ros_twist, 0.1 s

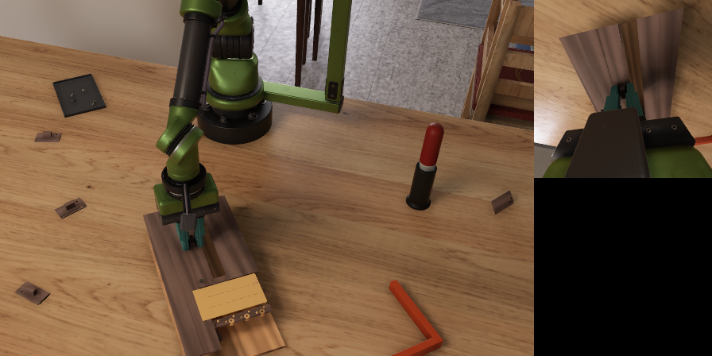R 413 68 64, 0 0 -100, -60 80 0, 15. Camera 1050 395 856, -70 -21 -68, -29 96 1

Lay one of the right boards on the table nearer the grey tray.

twist: {linear: {x: 0.000, y: -0.001, z: 0.019}, angular: {x: 0.00, y: 0.00, z: 0.00}}
gripper: {position: 0.015}
